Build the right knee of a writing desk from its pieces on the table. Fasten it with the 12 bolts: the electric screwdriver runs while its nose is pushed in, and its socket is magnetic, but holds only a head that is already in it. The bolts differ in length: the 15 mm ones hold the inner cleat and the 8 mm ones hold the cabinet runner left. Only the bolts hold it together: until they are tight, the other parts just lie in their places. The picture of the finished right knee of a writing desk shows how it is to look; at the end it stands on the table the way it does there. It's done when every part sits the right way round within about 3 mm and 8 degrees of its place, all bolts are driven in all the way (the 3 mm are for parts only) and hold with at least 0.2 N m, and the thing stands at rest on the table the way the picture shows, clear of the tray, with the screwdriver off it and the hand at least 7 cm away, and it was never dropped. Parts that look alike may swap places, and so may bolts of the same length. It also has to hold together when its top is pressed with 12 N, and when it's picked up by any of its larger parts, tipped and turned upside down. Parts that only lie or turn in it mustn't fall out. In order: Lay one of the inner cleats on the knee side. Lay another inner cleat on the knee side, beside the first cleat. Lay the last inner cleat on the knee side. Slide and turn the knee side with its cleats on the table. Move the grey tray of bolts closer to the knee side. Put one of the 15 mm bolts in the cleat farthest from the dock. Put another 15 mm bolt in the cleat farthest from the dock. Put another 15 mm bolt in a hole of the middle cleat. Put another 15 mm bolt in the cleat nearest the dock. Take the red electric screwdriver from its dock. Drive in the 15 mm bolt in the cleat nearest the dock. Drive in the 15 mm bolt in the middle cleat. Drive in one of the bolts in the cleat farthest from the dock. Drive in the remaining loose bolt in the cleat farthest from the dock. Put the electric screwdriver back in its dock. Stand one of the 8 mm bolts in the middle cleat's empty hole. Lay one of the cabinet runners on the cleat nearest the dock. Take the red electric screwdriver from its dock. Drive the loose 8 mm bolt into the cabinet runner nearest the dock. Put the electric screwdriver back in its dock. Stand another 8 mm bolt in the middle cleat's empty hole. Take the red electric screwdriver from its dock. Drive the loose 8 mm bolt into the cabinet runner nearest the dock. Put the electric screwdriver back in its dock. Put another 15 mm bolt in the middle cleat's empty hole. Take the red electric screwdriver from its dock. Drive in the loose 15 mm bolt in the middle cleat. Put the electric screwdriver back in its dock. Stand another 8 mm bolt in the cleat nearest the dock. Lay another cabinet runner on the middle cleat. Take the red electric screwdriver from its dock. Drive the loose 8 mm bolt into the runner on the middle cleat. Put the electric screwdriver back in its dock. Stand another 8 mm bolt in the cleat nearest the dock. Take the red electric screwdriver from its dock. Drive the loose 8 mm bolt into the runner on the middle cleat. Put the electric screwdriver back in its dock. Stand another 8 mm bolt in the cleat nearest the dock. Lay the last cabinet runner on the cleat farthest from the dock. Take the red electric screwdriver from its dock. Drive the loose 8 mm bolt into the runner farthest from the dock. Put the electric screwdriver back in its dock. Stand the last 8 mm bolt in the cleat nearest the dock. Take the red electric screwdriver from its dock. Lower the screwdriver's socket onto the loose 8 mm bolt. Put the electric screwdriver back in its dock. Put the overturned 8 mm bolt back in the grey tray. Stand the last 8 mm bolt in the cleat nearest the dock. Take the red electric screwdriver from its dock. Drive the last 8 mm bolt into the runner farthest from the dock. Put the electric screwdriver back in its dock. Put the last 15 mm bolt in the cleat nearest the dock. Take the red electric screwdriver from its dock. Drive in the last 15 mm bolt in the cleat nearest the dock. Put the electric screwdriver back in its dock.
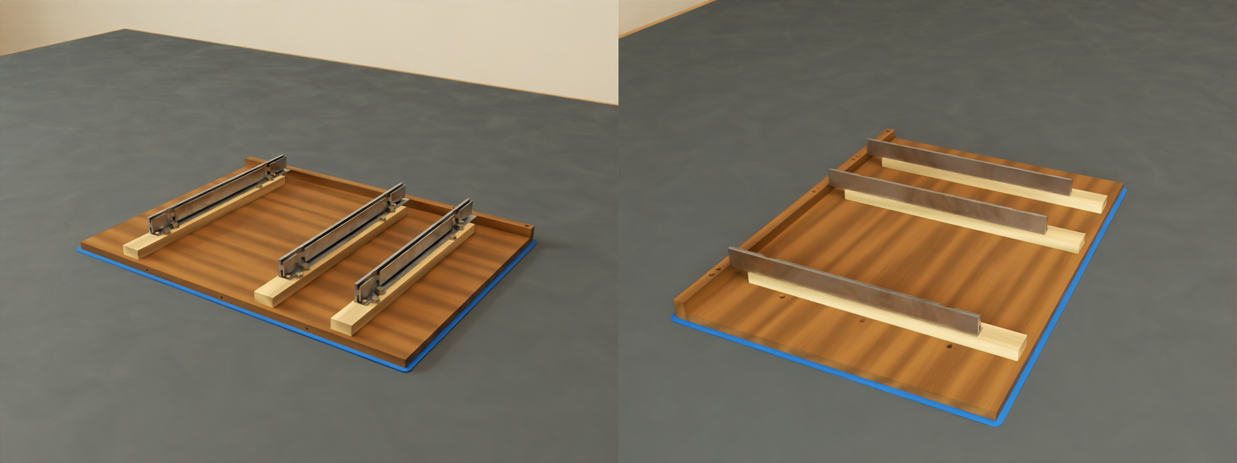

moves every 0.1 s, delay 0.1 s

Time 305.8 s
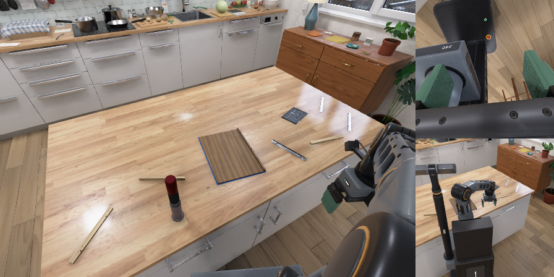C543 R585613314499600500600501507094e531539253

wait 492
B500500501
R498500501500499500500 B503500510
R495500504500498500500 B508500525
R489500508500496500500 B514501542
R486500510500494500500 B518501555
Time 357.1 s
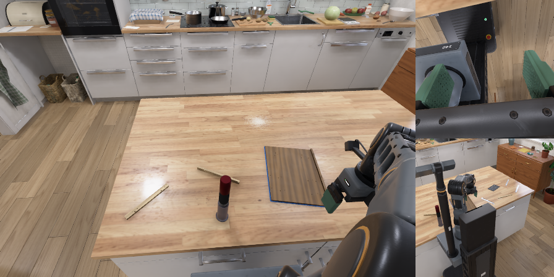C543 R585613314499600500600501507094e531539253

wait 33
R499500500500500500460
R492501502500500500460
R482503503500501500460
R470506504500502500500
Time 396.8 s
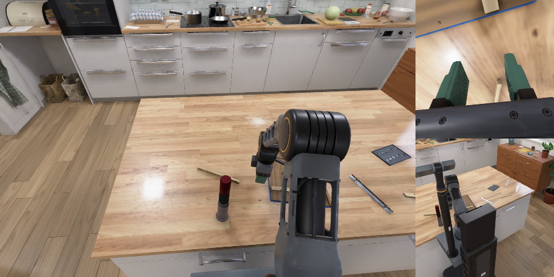C543 R552672379500600500478501402050e547562319

R454498513500505501500
R453498512500505501500
R452499512500505500500
R452500513500505500500
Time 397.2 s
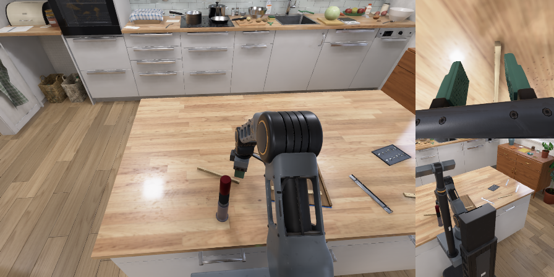C543 R531671385500600500471500404050e537564322

R454501513500505501500
R455500515500505501500
R455499514500504501500
R454497513500504500500
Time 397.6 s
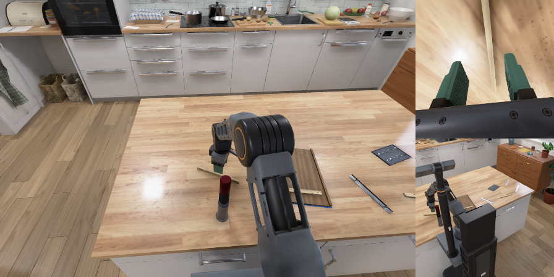C543 R511671391500600500464500407050e527570325

R455496511501504500500
R457496510
R467497509500501501500
R478498507500501501500
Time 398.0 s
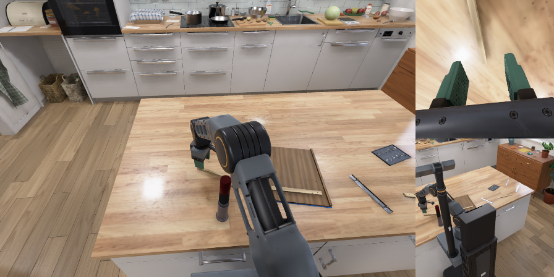C543 R494669395501600500460501408050e518576327

R489499504
hold
hold
hold
R500500500
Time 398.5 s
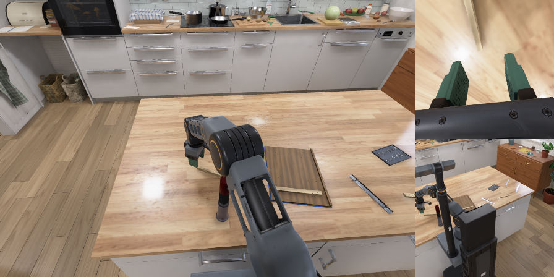C543 R488669397500600500459500409050e515579327

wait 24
R501501500500500500480
R506503498
R512506494
R521509490
R528512488
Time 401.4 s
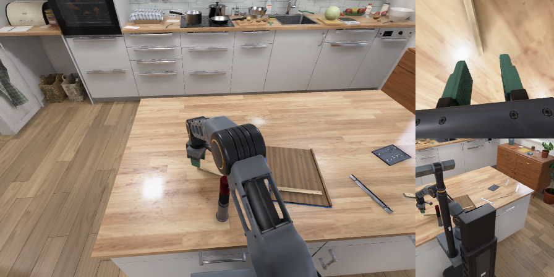C543 R490670396500600500459500409034e516578327

R532514487
R532515487
R522516491
R510517496
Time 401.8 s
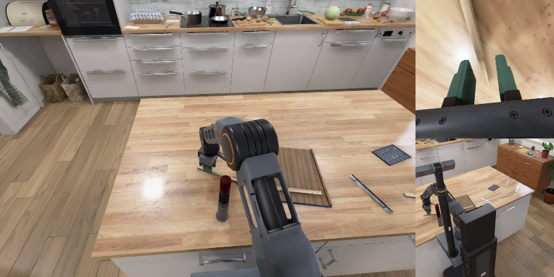C543 R503676391500600500459500409030e522574327

R503515499
R500510499
R499504499
R498500498
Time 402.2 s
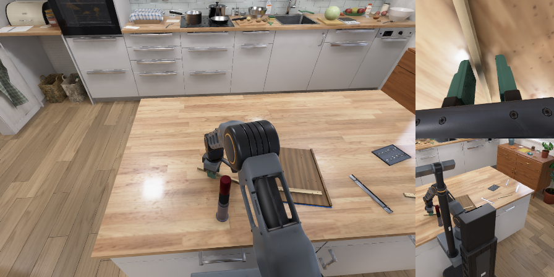C543 R506682390500600500459500409030e522576328

R498498497
R498497497
R498497497
R498498497
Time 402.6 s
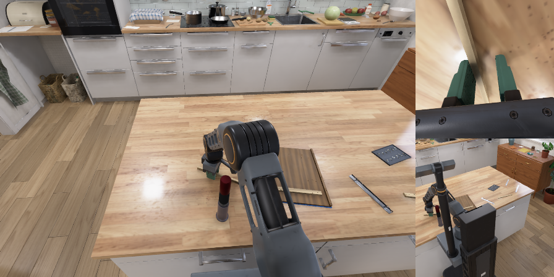C543 R505682389500600501459500409030e522576328

R499499496
R499500495
R500502498
R501505502
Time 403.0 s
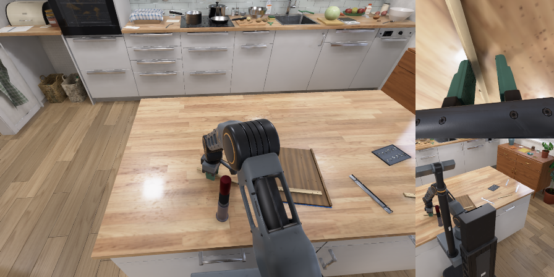C543 R505682387500600500459500409030e522574327

R502507504
R502507504
R502505503
R501502501
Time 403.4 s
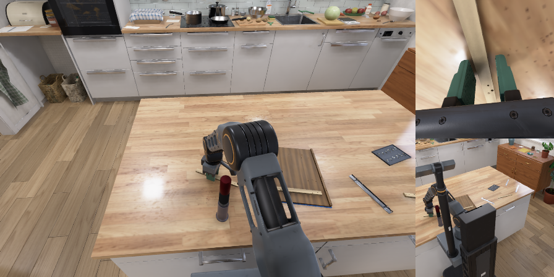C543 R505684388500600500459500409030e522577328

hold
hold
hold
R500500500500500500480
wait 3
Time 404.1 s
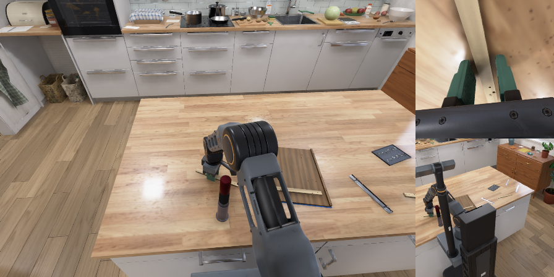C543 R505685388500600500459500409030e522577328

hold
hold
hold
hold
R500500500500500500493
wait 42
R500499500
R501492500
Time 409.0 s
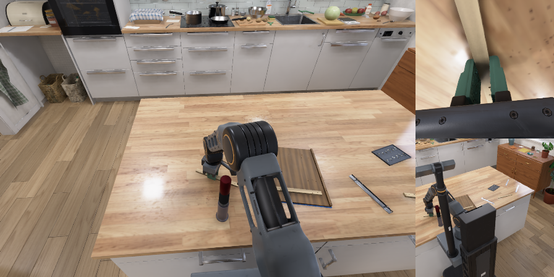C543 R505685388500600500459500409016e522577328

R503484501
R510477500
R519474499500499500500
R532479498500497500500
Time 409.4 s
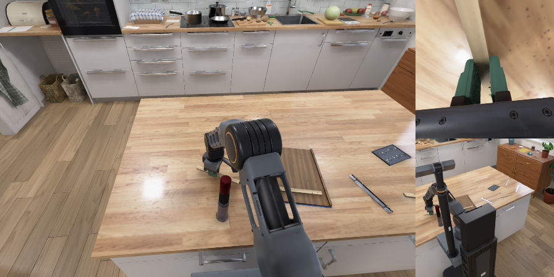C543 R507679388500600501459500409016e524573326

R545488496499495499500
R551495495499494499500
R551496494500494500500
R552496493500493500500
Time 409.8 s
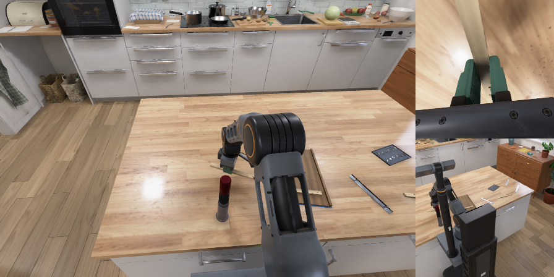C543 R525672387500600500465500406016e532567323

R553495494500493499500
R550495496500493499500
R549494497500492500500
R549495497500493500500
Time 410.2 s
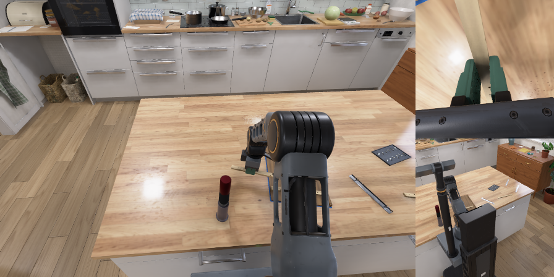C543 R547670385500600500475500403016e543564321

R551496497500494499500
R550497497500494499500
R548496497500495500500
R537496498500497500500
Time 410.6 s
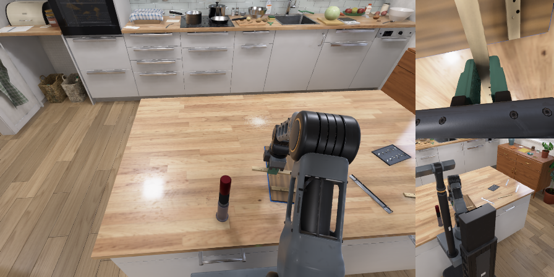C543 R569668383500600501485500401016e554564320

R524498498
R510499499
R503500500
hold
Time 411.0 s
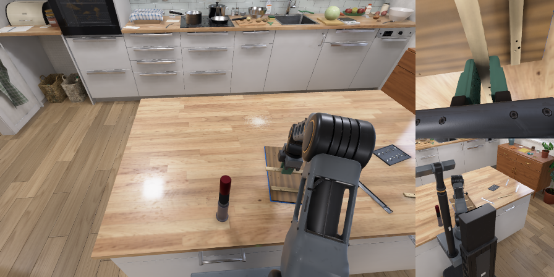C543 R581667382499600501488500401016e559565319

hold
hold
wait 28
R501501501
R505506502
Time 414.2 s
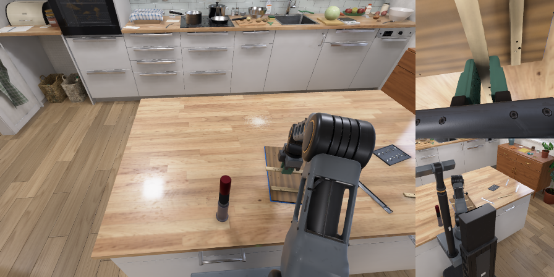C543 R581667383500600501488501401016e559566319

R510513504
R515521505
R518525504
R515522504
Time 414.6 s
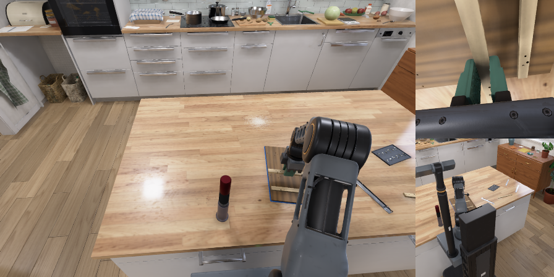C543 R586674384499600500488500401016e562570322

R509518503
R503513502
R500510500
R500504500
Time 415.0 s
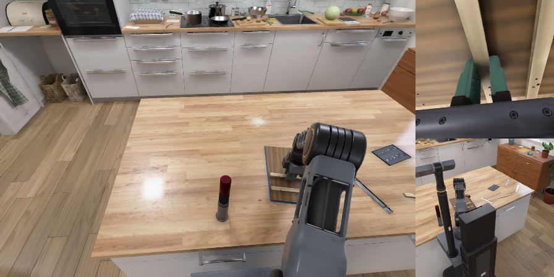C543 R589682385500600500488500401016e565577325

hold
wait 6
R499501500
hold
R499501500
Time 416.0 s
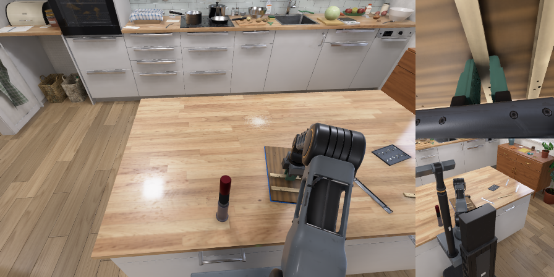C543 R589682385500600501488501401016e565577326

R499501500
R499502500
R499502500
hold
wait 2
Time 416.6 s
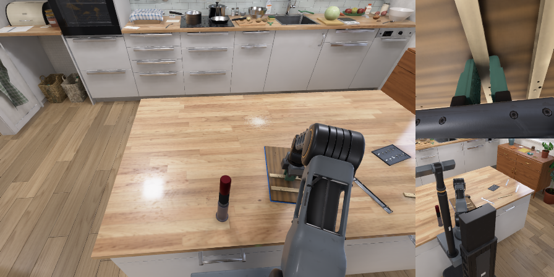C543 R589683385500600501488501401016e565577326

hold
hold
R499502500500500500514
R499502500500500500510
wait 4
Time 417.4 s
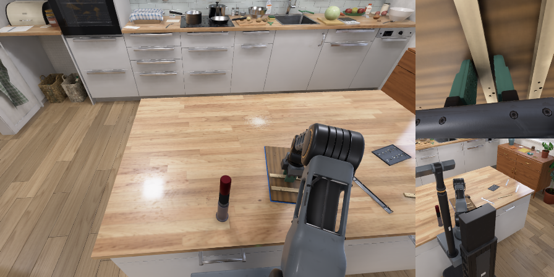C543 R588683385500600501488500401026e565578326

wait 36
R500499500
R500492500
R501484499
R502476495
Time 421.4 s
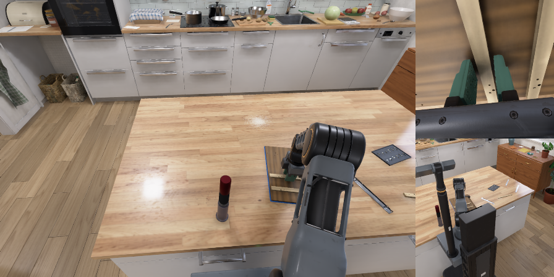C543 R588681385500600501488501401026e565577326

R503472488499501500500
R505471476499504500500
R508473466500506500500
R508476464500507500500
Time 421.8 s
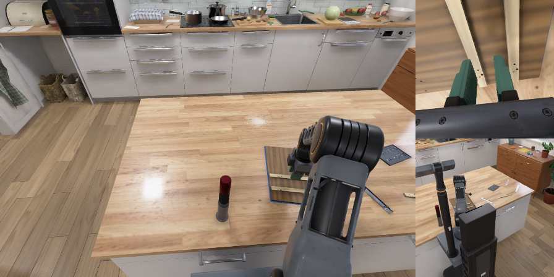C543 R590669378500600500484500401026e564568319

R507480466500506500500
R505486474
R504491484499501500500
R503496493
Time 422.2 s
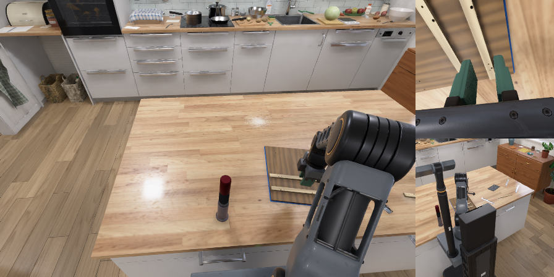C543 R593662366500600501478501402026e563557308

hold
hold
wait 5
B500500499
R501500499500501500500 B498500496
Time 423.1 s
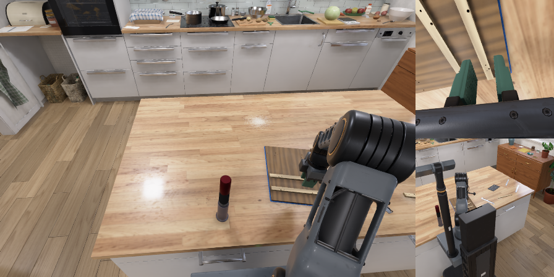C543 R594661364500600500478500403026e563556307

R504500498 B495500489
R508499496500502500500 B492500481
R512500494500503500500 B489500473
R513500493500503500500 B486500467
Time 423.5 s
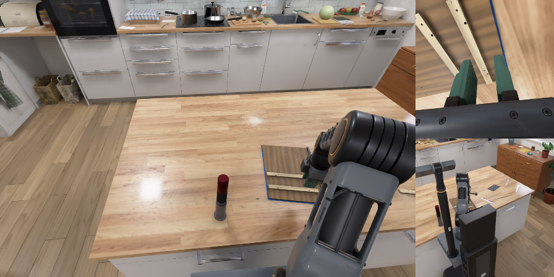C543 R595661363500600500477500403026e564556306

R513500493500503500500 B483501460
R513500494500503500500 B480501454
R513500493500503500500 B477501449
R510500494500503500500 B474501444
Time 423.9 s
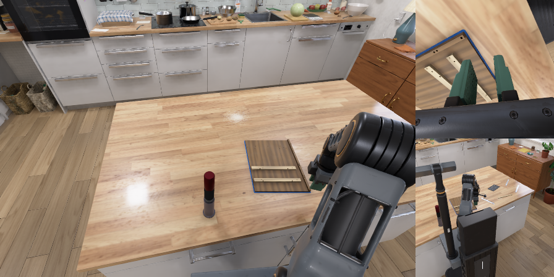C543 R601661360500600500471500404026e566557305

R510500494500503500500 B472502437
R510499494500503500500 B471502432
R509500495500502500500 B469502429
R508500495500502500500 B466503425
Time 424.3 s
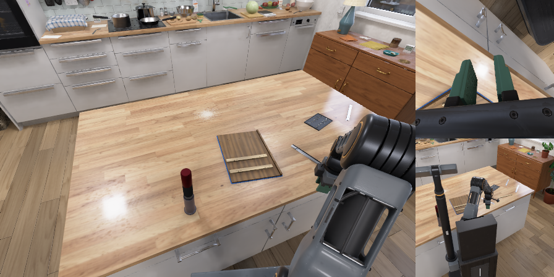C543 R605661358500600500468500405026e570557302

R508500494501502500500 B465503421
R506500496 B464503420
R504499498500501500500 B463503419
R503499498 B462503417
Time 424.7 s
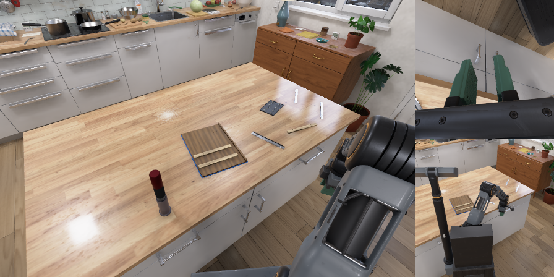C543 R609661356500600501465500406026e570557303

R503500498500501500500 B462503417
B462503417
R501500499 B462504416
B462503417
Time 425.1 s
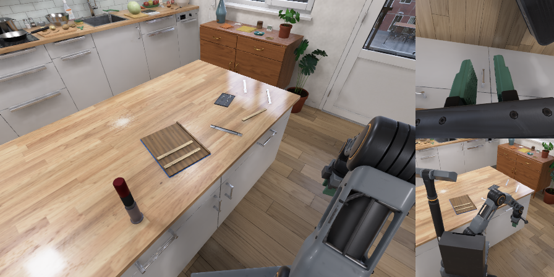C543 R610661355499600500463500407026e571557303

R499500501 B463503420
R496499502 B464503423
R496500503500499500500 B465503423
R496500502 B467503429
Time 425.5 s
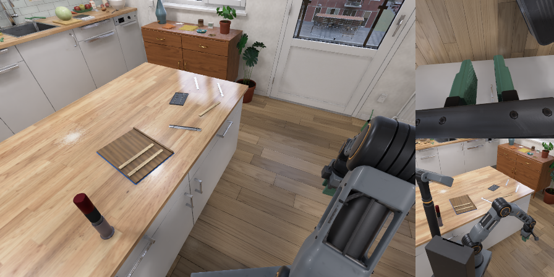C543 R610661355499600500463500407026e570557303

R494500504500499500500 B469503432
R493500504500498500500 B471503437
R491500505500498499500 B473502442
R491500504500498499500 B475502448
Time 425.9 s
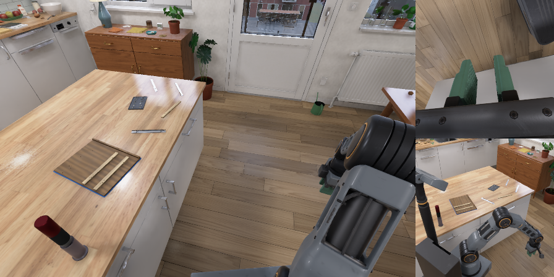C543 R607661357499600500466500406026e569557304

R490500506500497500500 B478502453
R491500506 B480502457
R491500505500498500500 B484502464
R488500506500497500500 B487501471
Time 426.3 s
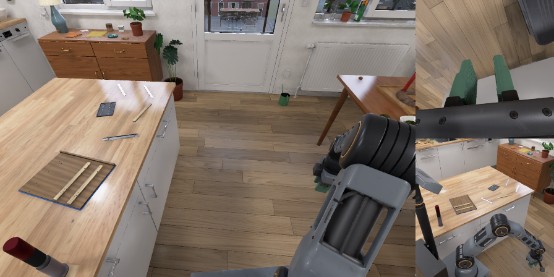C543 R603661359500600501469500405026e567556305

R488500507500497500500 B489501476
R489500506500497500500 B493501483
R489500506500497500500 B496501489
R488500506500497500500 B500501495
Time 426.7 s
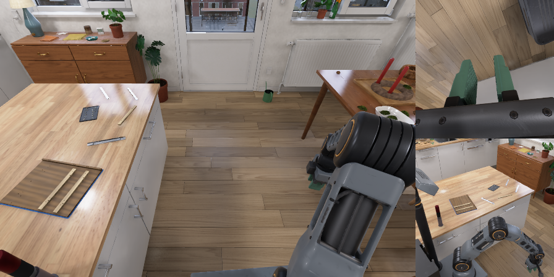C543 R599661362500600501473501404026e565556306

R489500505500498500500 B506501497
R492500504500498500500 B515501497
B524501495
R501500500 B532501492
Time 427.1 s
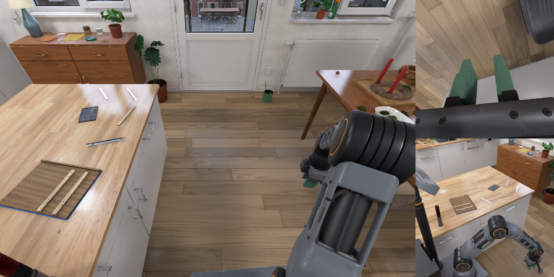C543 R594661364500600501476501403026e563556307

R503500499499501500500 B539500490
R504500499 B547500490
R503501500500501500500 B554500491
R501501501 B559499491
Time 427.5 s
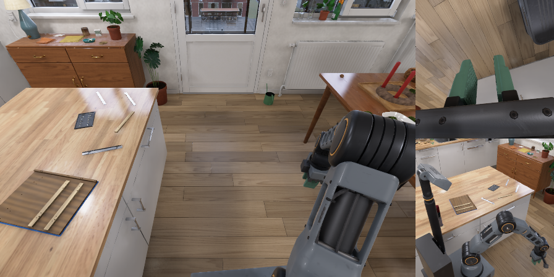C543 R595660363500600500476500403026e564556307

B562499491
B566499492
R499500501 B569498494
R499500502500499500500 B570498494
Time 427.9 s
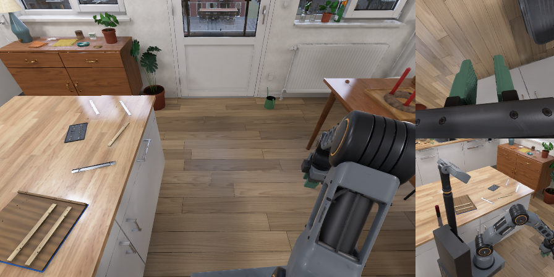C543 R595661363500600500475500403026e564556307

B570498496
R498500501 B570498498
R497501502 B566498498
R497500501500499500500 B563499500
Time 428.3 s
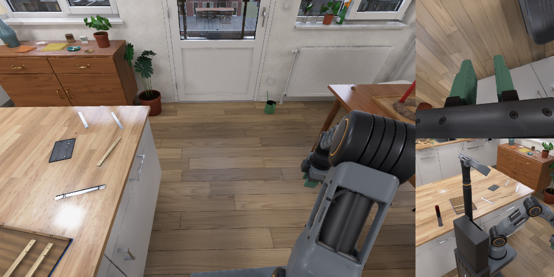C543 R595661363500600500476500403026e564556306

R498500501 B559499501
R498499500 B554499501
B548499500
B540499501
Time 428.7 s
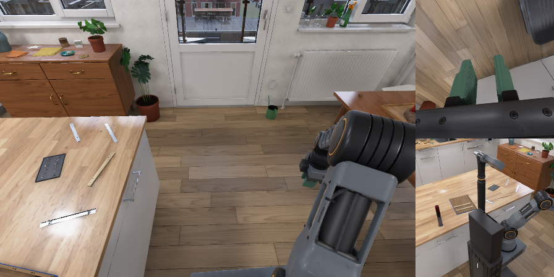C543 R594661364500600500477500403026e563556307

B532499502
R499500500 B525499502
B516499502
B507499502
